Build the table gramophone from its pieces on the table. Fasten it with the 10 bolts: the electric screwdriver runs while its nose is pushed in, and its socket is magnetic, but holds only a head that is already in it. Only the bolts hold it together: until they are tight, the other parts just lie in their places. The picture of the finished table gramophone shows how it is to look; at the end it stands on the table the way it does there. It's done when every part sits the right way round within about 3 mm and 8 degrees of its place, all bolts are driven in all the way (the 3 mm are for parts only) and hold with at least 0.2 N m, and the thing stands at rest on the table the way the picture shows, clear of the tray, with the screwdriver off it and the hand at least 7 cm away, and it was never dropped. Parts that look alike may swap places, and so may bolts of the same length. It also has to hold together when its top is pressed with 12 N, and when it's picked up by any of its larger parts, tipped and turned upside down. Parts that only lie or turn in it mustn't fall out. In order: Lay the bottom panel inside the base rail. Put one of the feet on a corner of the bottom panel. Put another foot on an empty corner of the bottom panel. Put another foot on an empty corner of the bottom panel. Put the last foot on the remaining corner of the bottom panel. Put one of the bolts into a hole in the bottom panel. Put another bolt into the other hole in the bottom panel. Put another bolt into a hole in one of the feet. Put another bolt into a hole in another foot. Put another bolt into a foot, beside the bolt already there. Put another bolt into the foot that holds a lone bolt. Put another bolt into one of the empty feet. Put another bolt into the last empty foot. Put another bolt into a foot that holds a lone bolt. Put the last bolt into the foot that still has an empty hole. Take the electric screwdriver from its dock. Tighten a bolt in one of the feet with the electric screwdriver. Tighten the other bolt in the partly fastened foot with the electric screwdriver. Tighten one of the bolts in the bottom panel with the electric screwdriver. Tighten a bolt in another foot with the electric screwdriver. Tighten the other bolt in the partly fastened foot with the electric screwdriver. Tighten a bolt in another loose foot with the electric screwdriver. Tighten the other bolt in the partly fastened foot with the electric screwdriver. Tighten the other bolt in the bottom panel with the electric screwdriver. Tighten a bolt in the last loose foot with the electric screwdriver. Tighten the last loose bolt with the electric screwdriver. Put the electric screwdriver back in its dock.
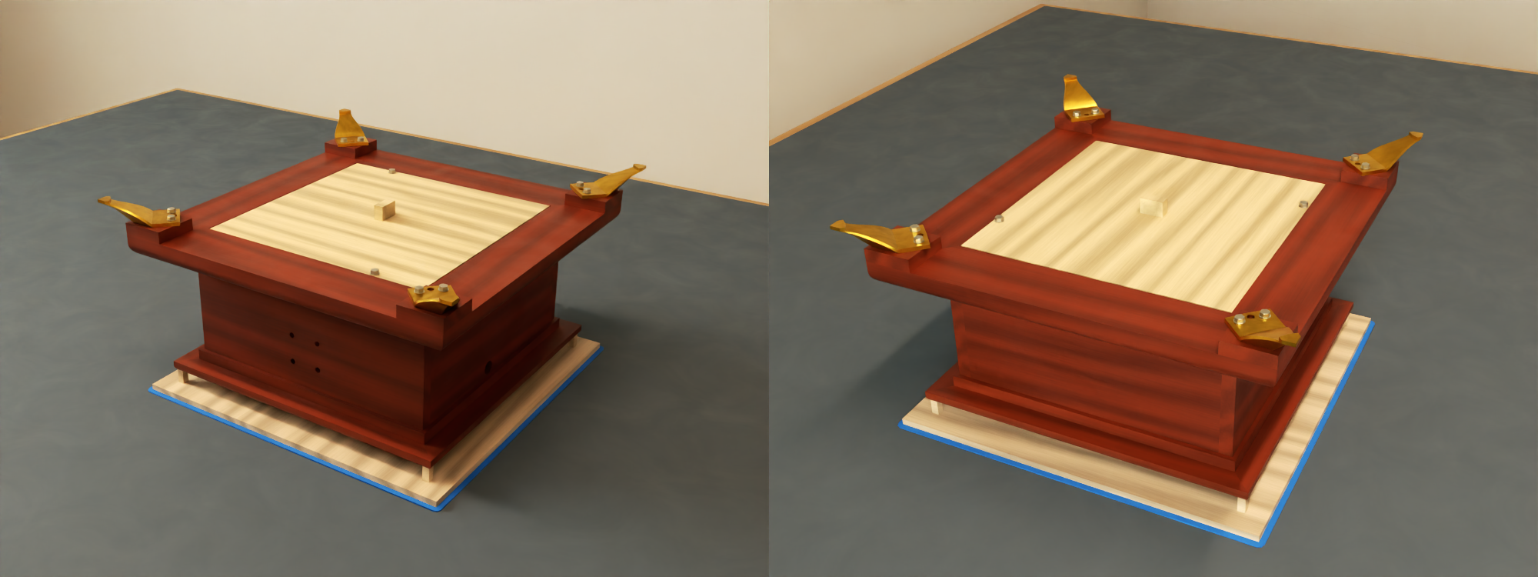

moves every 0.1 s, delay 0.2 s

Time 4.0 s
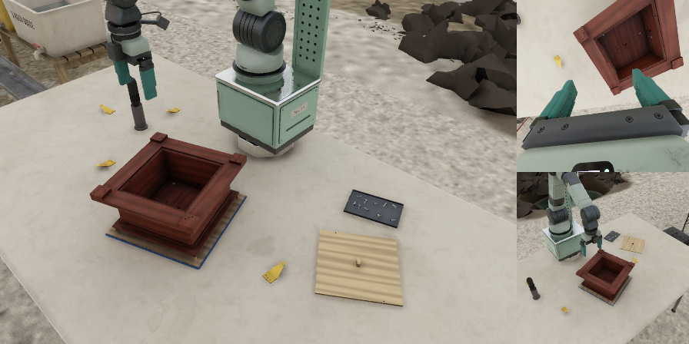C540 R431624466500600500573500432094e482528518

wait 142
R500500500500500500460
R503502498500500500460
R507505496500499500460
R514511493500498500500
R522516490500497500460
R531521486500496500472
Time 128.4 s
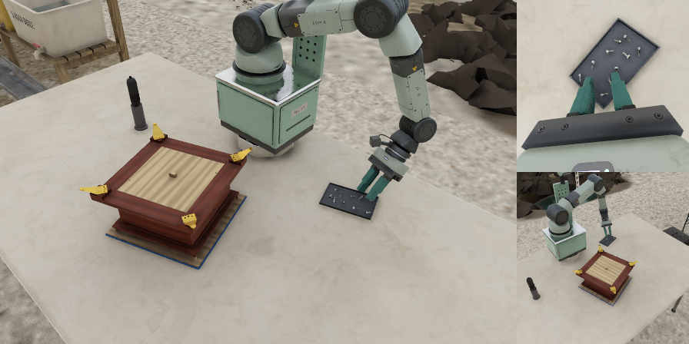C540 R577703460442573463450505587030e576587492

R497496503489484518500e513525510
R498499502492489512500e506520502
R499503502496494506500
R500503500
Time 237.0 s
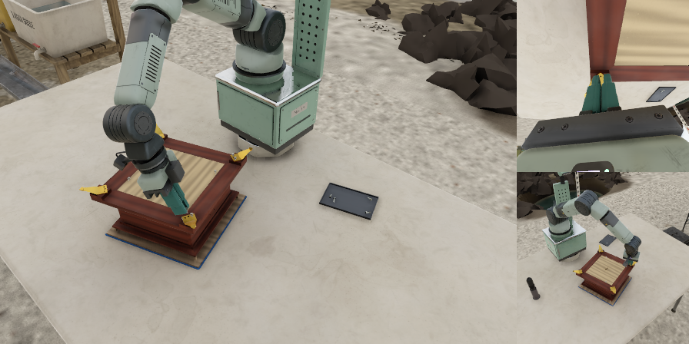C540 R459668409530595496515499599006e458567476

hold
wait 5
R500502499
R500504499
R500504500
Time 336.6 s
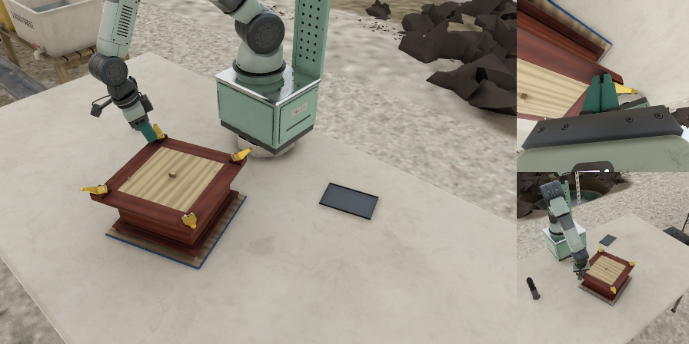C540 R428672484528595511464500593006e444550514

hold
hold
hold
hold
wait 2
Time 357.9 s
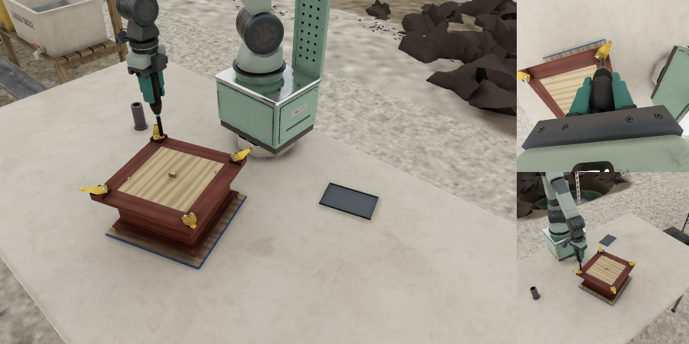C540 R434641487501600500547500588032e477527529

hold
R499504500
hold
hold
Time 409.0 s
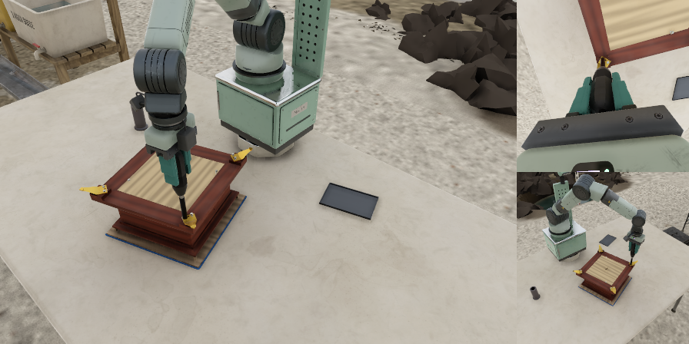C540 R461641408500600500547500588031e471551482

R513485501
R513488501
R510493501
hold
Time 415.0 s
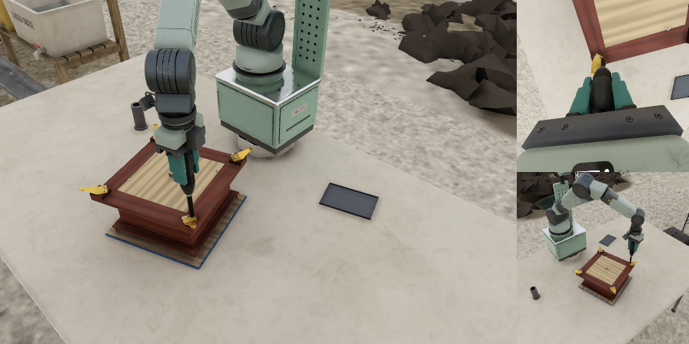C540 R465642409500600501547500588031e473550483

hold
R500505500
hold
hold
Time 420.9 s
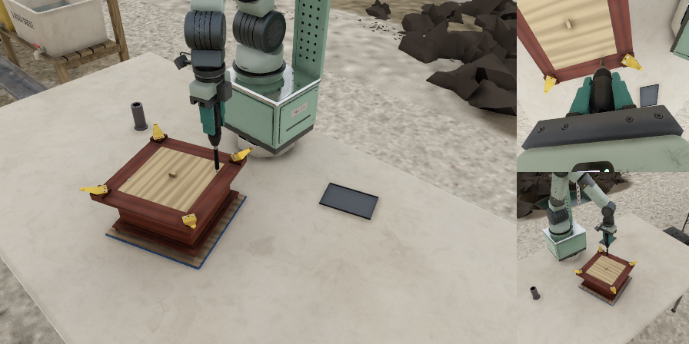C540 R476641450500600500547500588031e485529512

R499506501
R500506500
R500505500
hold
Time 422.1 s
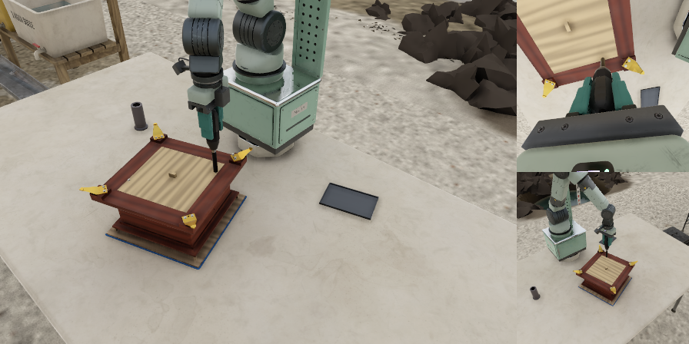C540 R475644450500600500547499588031e483530510

hold
hold
hold
R500503500
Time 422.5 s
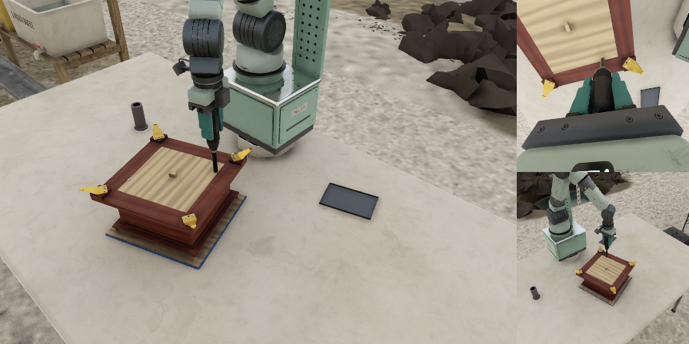C540 R475644450500600501547499588031e483530510

R500504500
hold
hold
hold
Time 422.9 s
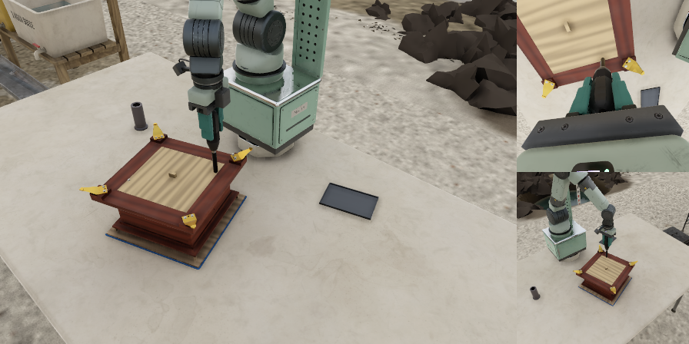C540 R475644450500600501547499588031e483531510

R500504500
hold
hold
hold
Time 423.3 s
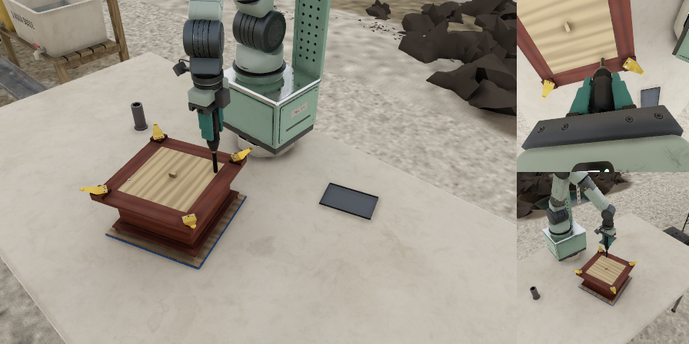C540 R475644450500600501547499588031e483531510

hold
hold
R500504500
hold
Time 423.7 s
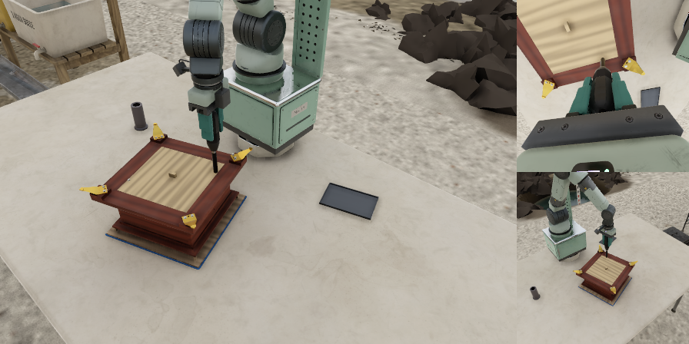C540 R475645450500600501547499588031e483531510

hold
hold
hold
R500504500
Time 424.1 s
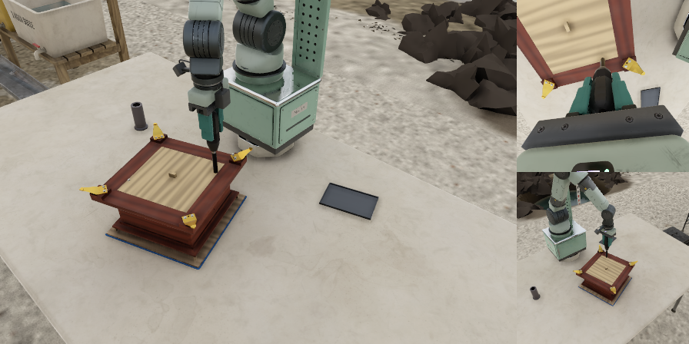C540 R475645450500600501547499588031e483531510

hold
hold
hold
hold
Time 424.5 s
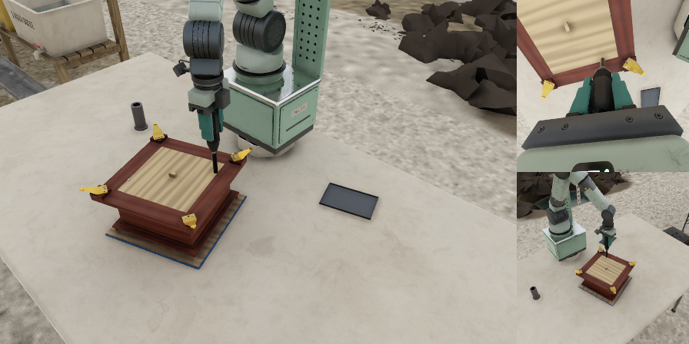C540 R475645450500600501547499588031e483531509

R500504500
hold
hold
hold
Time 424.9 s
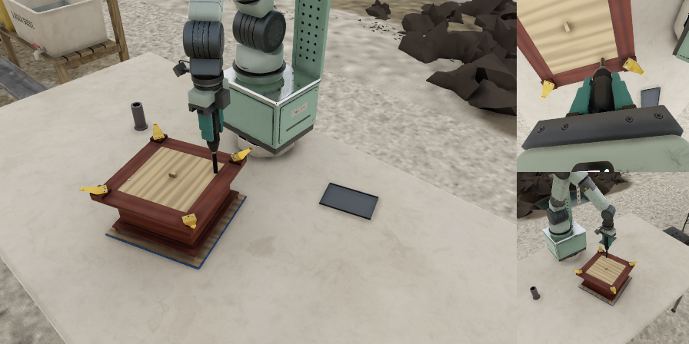C540 R475645450500600501547499588031e483531509

hold
R500504500
hold
hold
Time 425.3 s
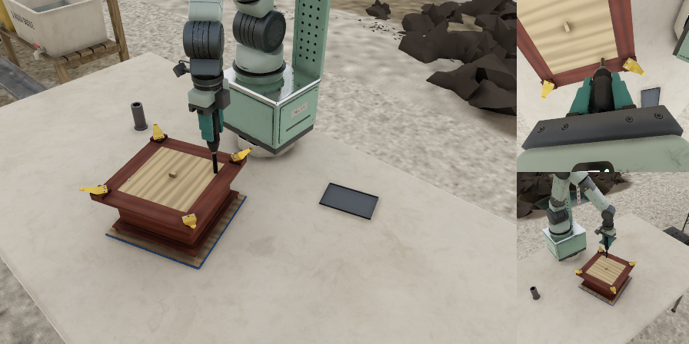C540 R475645450500600501547499588031e483531509

hold
hold
R500504500
hold
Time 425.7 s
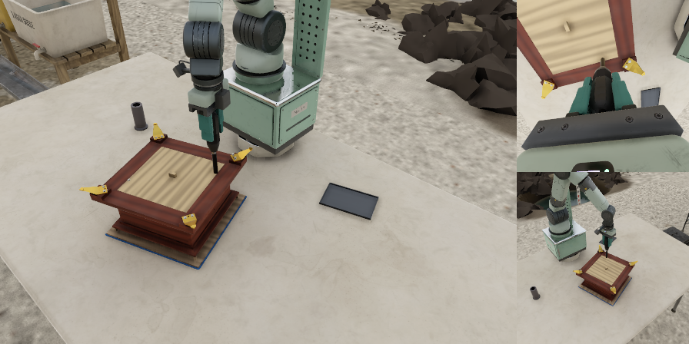C540 R475645450500600501547499588031e483531509

hold
hold
hold
hold
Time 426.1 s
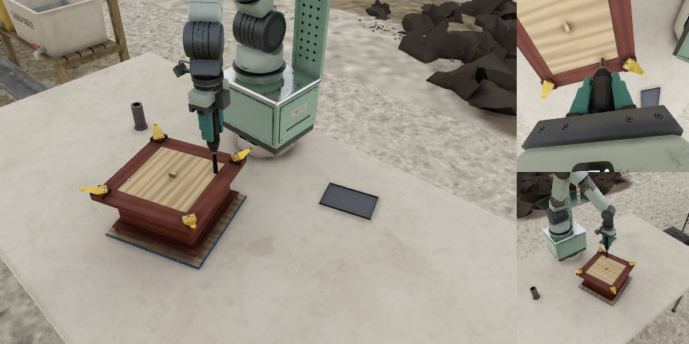C540 R475645450500600501547499588031e483531509

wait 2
R500502500
R500499500
R500498500
R500498500
R500495500
R501490501
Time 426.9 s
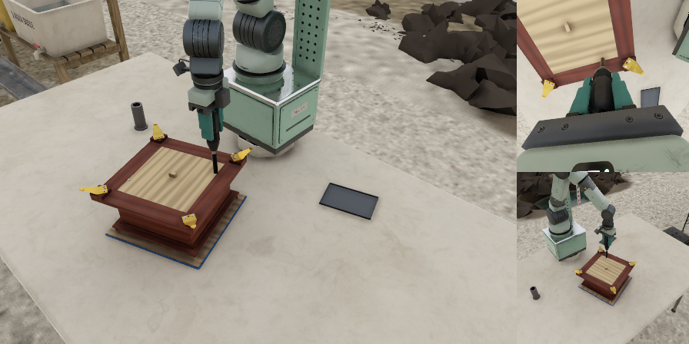C540 R475644451500600500547499588031e483530510

R510478506
R521470513
R528479517
R528494518
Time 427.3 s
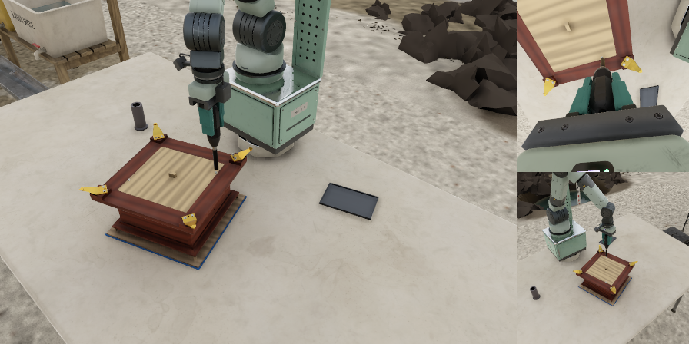C540 R478638452500600500547500588031e489527517

R521503513
R513505508
R506504503
R502501501
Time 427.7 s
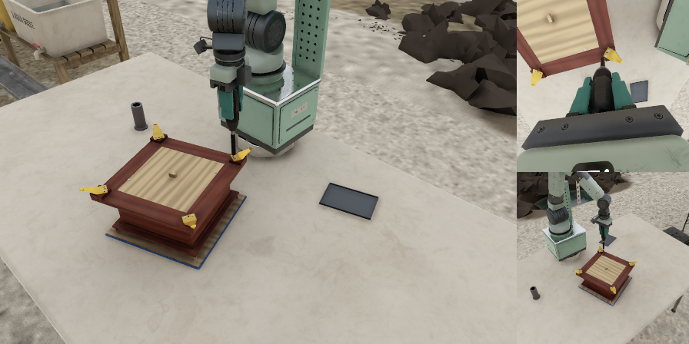C540 R488636459500600500547500588031e494525522

hold
hold
hold
hold
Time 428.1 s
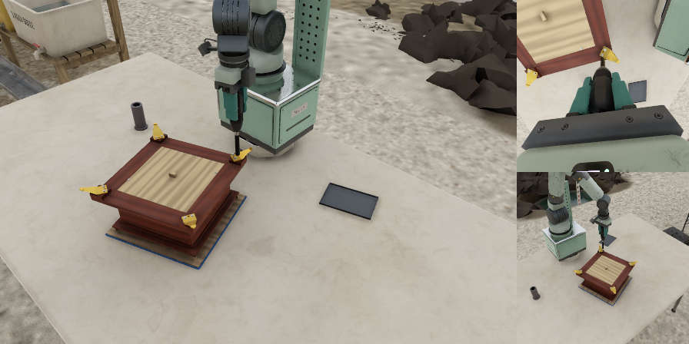C540 R489636459500600500547500588031e494525522

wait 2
R499500500
R496503501
R495506503
R496506503
R498506501
R499506500
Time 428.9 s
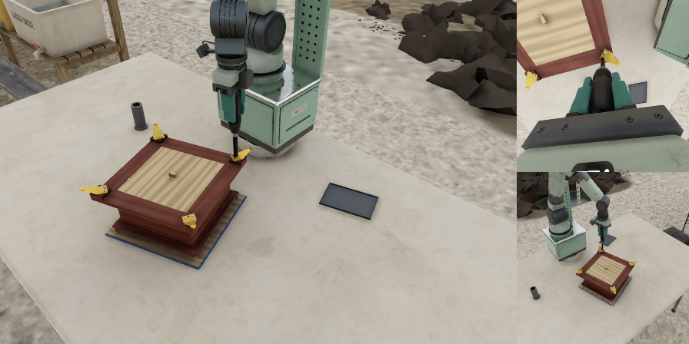C540 R487639460500600500547500588031e493526521

R500505500
R500504500
hold
hold
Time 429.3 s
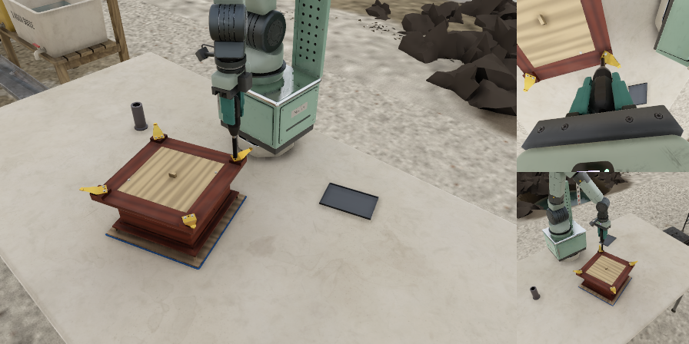C540 R487640460501600501547499588031e492526519

R500503500
R500503500
R500503500
R500503500
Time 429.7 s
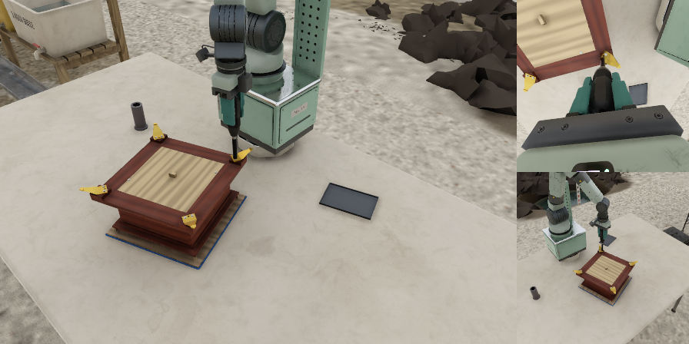C540 R487641460500600501547499588031e492526519

R500503500
R500503500
R500504500
hold
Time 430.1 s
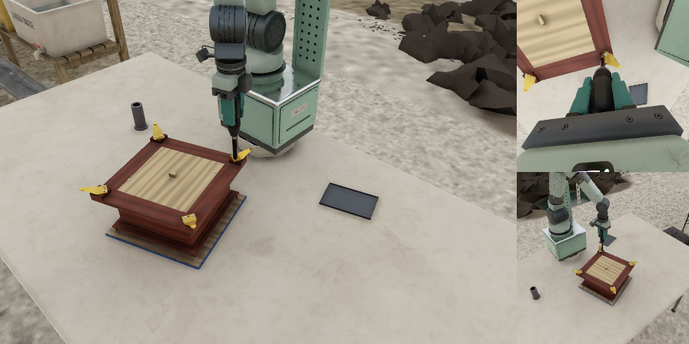C540 R487641460500600501547499588031e492526519

hold
hold
hold
R500504500
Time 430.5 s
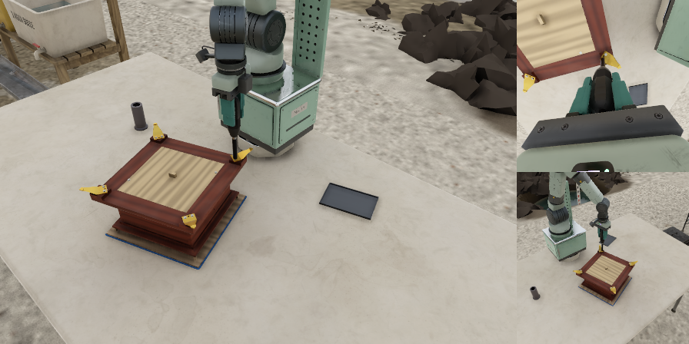C540 R487641460500600501547499588031e492526519

hold
hold
hold
hold
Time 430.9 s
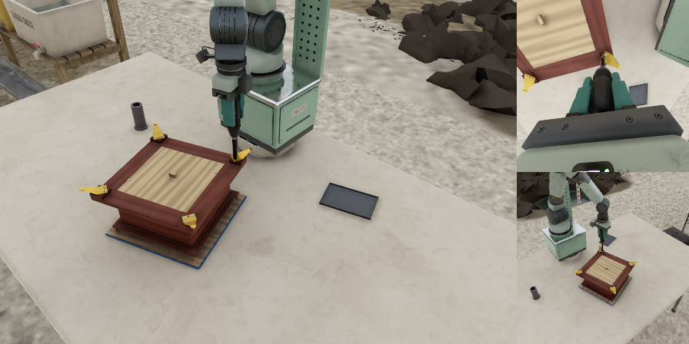C540 R487641460500600501547499588031e492526519

hold
R500504500
hold
hold
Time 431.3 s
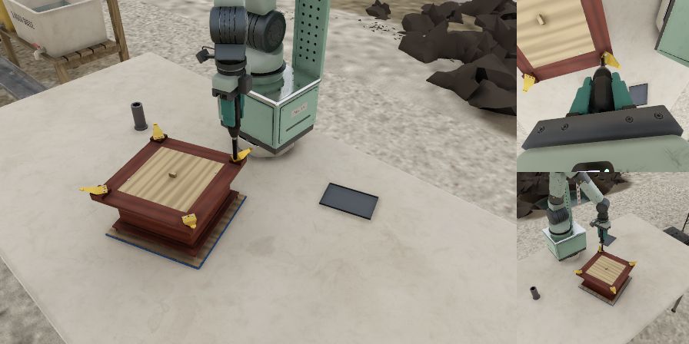C540 R487641460500600501547499588031e492526519

hold
hold
hold
hold
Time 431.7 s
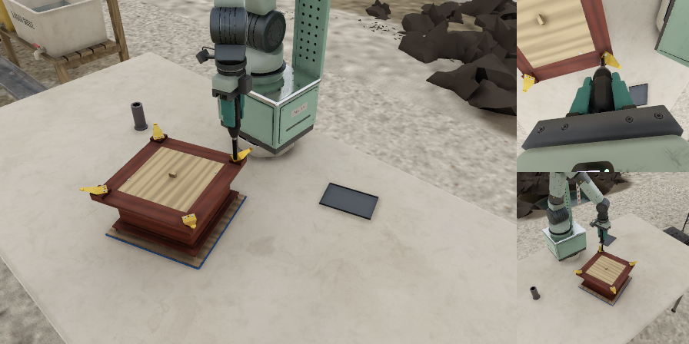C540 R487642460500600501547499588031e492526518

R500504500
hold
hold
hold
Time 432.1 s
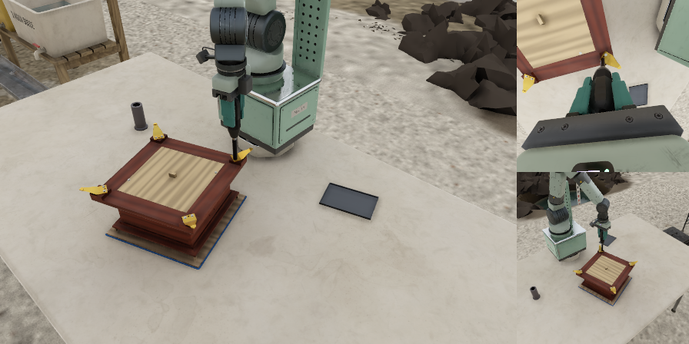C540 R487642460500600501547499588031e492526518

hold
hold
hold
hold
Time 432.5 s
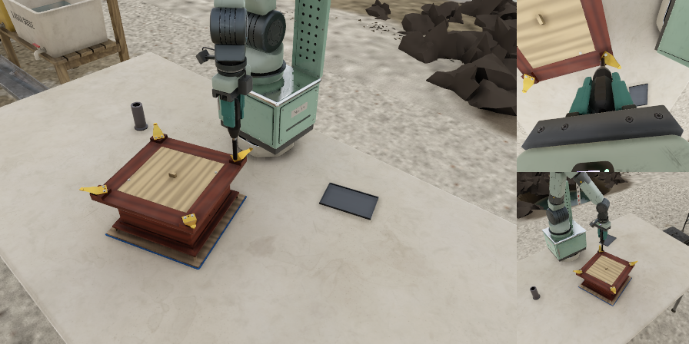C540 R487642460500600501547499588031e492526518

R500504500
hold
hold
hold
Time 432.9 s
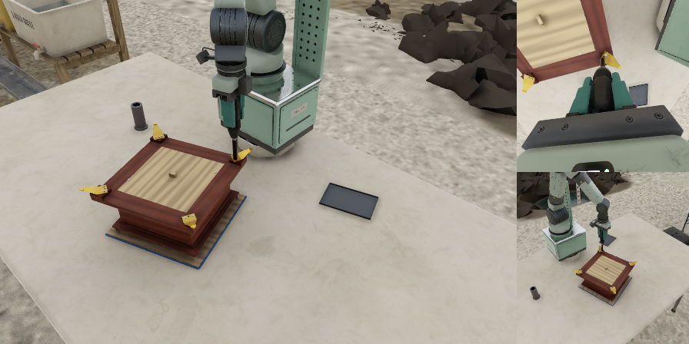C540 R487642460500600501547499588031e492526518

hold
hold
hold
hold
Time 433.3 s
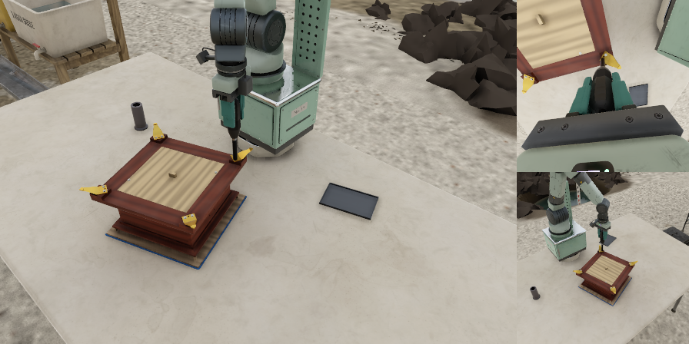C540 R487642460500600501547499588031e491526518

hold
R500504500
hold
hold
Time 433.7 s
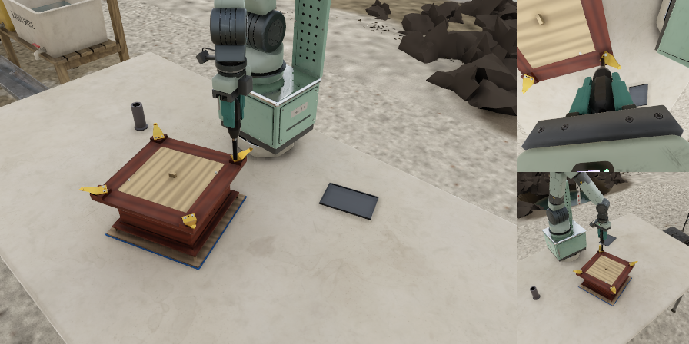C540 R487642460500600501547499588031e491526518

hold
hold
hold
hold
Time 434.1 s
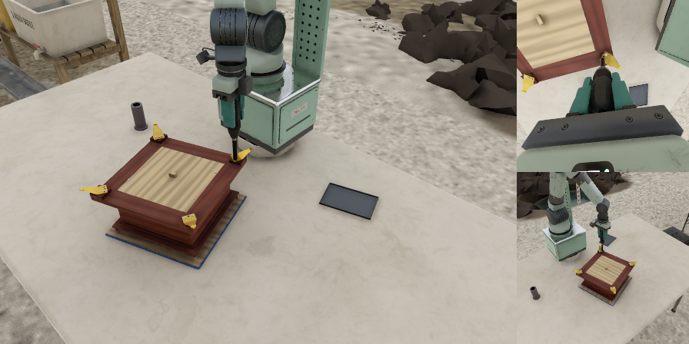C540 R487642460500600501547499588031e492526518

hold
R500502501
R500500501
R500498501
R500497500
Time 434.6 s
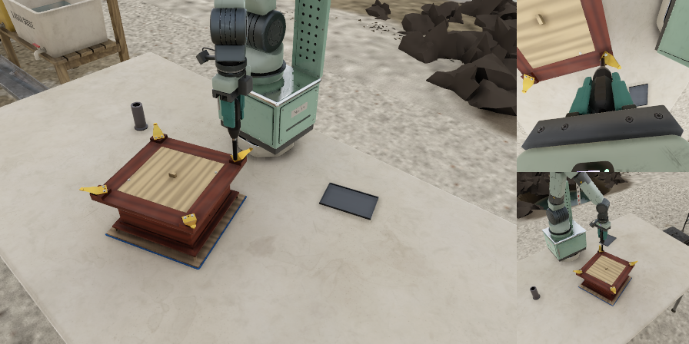C540 R487642460500600500547500588031e492526519

R500494501
R500489502
R500487506
R501489509
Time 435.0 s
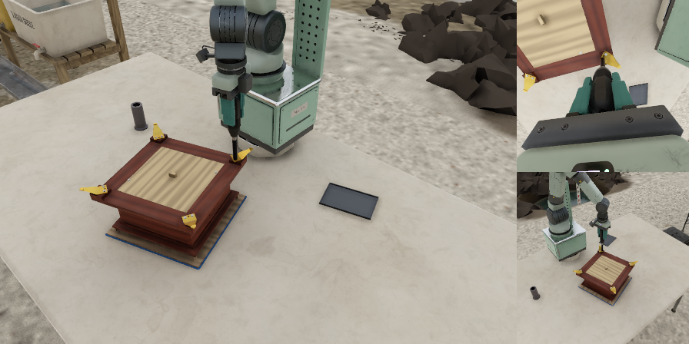C540 R487640461500600500547500588031e493525521

R501493507
hold
hold
hold
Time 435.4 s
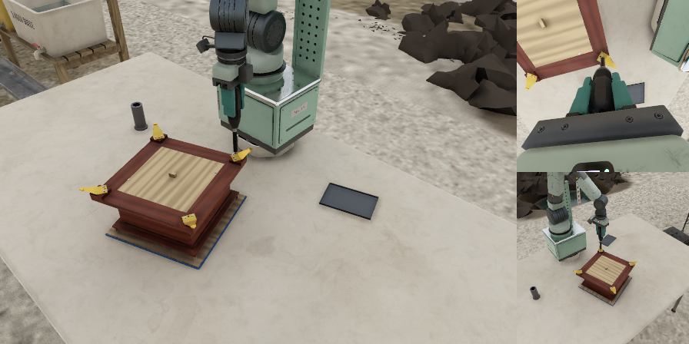C540 R488636463500600500547500588031e496524525

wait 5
R498500501
R496503502
R496506502
R497507502
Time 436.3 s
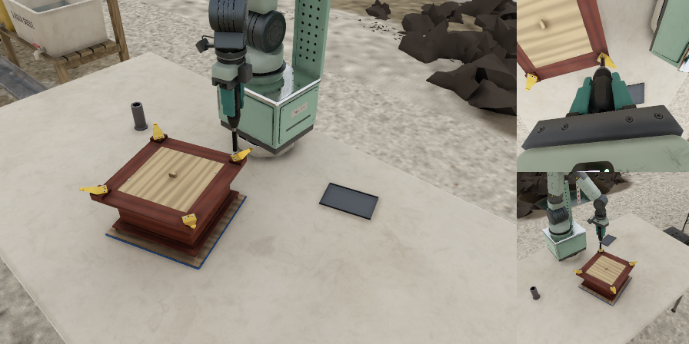C540 R487637464500600500547500588031e496525525

R498506501
R499506501
R500505500
R500505500
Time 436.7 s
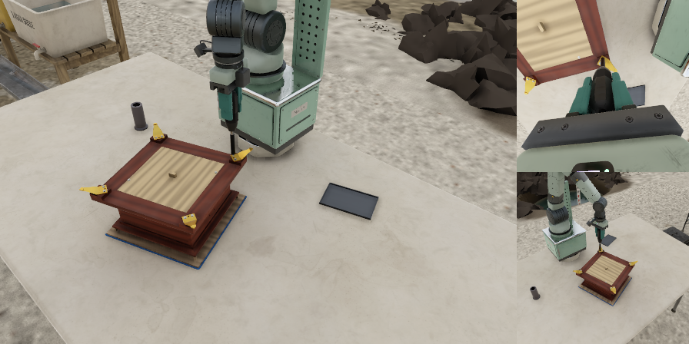C540 R486640464500600500547500588031e494525523

R500503500
hold
R500503500
hold
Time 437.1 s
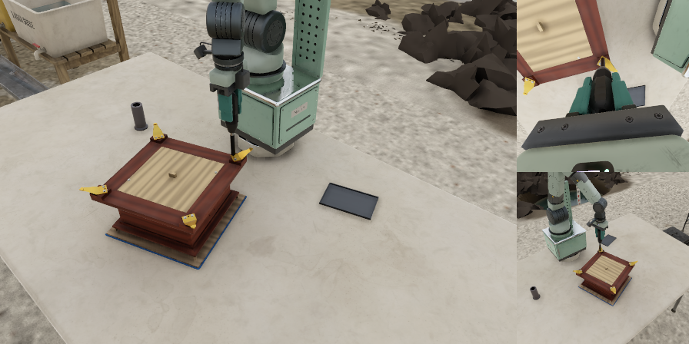C540 R486640464501600500547500588031e494525522

hold
hold
R500503501
hold
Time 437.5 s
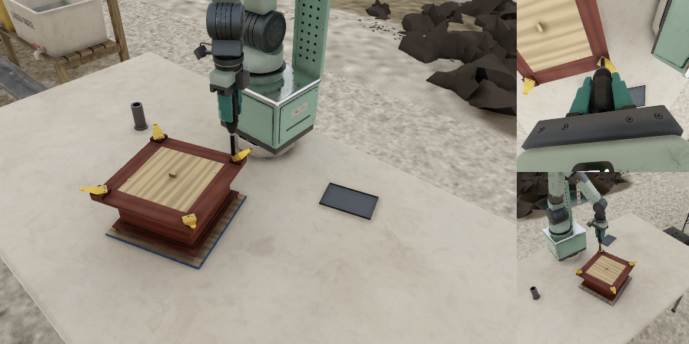C540 R486641464500600500547499588031e494525522

R500503500
R500503500
hold
hold
